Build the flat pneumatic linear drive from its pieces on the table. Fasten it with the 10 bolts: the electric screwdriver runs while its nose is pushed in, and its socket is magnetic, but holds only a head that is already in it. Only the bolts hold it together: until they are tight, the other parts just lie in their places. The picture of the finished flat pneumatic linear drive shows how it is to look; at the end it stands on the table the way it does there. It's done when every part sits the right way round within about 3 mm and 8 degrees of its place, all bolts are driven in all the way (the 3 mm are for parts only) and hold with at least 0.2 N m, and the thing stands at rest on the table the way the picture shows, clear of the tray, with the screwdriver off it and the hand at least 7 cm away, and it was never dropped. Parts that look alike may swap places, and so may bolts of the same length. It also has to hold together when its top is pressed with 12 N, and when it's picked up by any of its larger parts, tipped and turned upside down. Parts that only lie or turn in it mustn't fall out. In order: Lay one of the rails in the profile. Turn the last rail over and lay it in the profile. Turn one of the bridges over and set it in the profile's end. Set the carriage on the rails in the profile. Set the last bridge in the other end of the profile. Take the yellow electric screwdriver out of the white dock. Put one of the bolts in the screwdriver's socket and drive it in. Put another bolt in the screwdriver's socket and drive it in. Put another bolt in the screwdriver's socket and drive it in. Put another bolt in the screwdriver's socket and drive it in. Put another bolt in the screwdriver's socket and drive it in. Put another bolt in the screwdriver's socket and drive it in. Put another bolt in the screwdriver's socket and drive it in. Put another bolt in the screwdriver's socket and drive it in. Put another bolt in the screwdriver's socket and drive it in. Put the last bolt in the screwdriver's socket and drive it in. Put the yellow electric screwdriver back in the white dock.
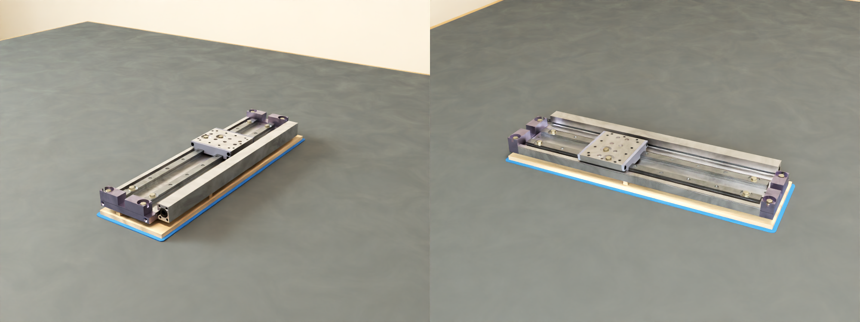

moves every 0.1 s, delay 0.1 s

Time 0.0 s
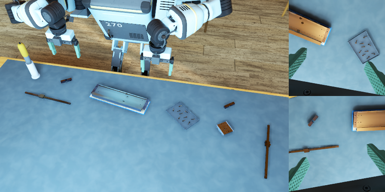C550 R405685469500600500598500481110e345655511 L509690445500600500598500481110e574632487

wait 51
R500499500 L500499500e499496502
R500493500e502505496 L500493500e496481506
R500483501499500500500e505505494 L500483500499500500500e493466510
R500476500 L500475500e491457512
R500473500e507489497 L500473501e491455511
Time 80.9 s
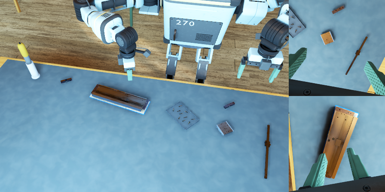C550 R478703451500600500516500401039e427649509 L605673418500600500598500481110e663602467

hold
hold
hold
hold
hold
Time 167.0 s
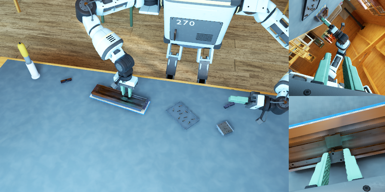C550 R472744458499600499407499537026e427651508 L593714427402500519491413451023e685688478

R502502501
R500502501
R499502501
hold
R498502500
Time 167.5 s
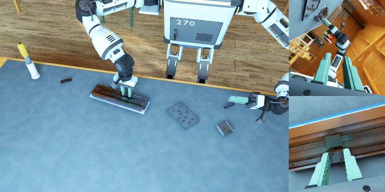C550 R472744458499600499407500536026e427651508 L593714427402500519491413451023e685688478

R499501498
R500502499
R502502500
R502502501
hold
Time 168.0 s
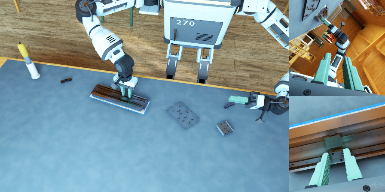C550 R472745458499600498407500537026e427651508 L592714427402500519491413451023e685688478

hold
hold
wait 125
R501502501500500500515
R501502501500500500513
hold
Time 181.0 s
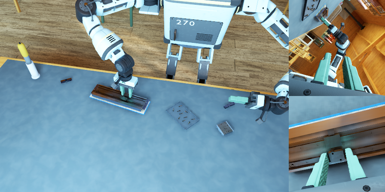C550 R472745458499600498407500536040e427652508 L593714427402500519491413451023e685688478

hold
R500501500 L500501500500500499540
R500499500 L501502502500500497540
R500494500 L501504503499500493540
R500488499 L501507505498500488532
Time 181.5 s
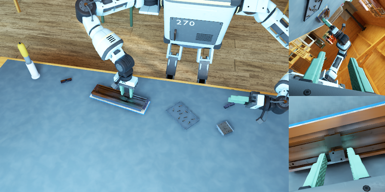C550 R472745458499600498407500536039e427652508 L593715427402503519488414451052e685688479

R500482499 L502511507498500483500
R500478500 L504514509498500478500
R499476500 L506515511497500475500
R500478501e498488505 L506515512496499474500
R500482501 L507516512496499473500
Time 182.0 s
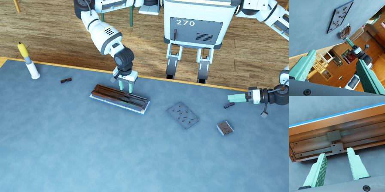C550 R472734458499600498407500536039e426648511 L595721432410540518457422454076e691678479

R500487501 L507516511497499473500
R500492500 L507516510496498472500
L508517510496498472500
L509516510496498473500e494490488
L510515511496498472500
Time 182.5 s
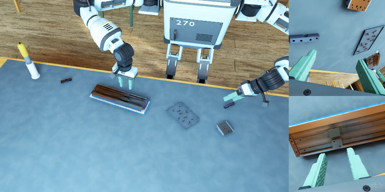C550 R472729458499600498407500536039e425645512 L598730438440579512425450456076e692669477

L510514510495498472500
L510513509495498473500
L509513508495498476500
L508514507496498479500
L507514505497498483500
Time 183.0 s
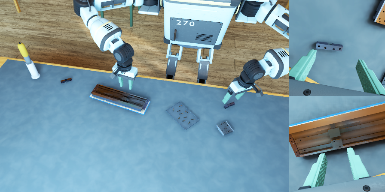C550 R472729458499600498407499536039e425645512 L604738443487599503411489456076e683670466

L505513504498499488500
L503511503498500493500
L502509502499500496500
L500506501
hold
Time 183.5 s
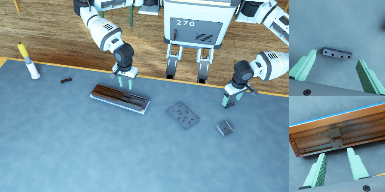C550 R472729458499600498407500536039e425645512 L605743445500600500411500455076e679673462

L500501500
hold
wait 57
L500501500
L500504500
L500507500
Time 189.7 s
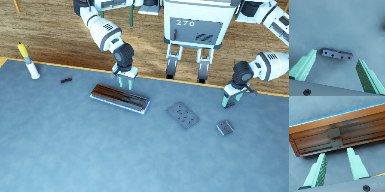C550 R472729458499600498407500536039e425645512 L605744445500600500411500455076e679673463

L500509500
L499511500
L499511500e498501499
L500508499
L500504499
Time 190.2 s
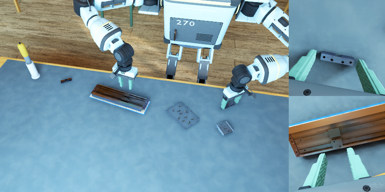C550 R472729458499600498407500536039e425644512 L605749445500600500411500455076e677674462

L500503500
L500501500
hold
L500500500500500501460
L500500500500500501460
L500500500500500500460
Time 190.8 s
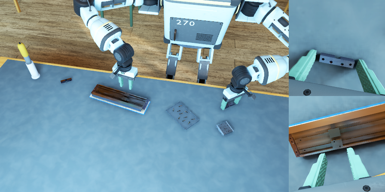C550 R472729458499600498407500536039e425644512 L605750444499600500411500455073e678675462

L500500500500500500460
L500500500500500500490
L500500500500500500490
L500500500500500500490
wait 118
R500500500500500500488
R502500499500498498500 L500497500
R505500498499494495500 L499493500
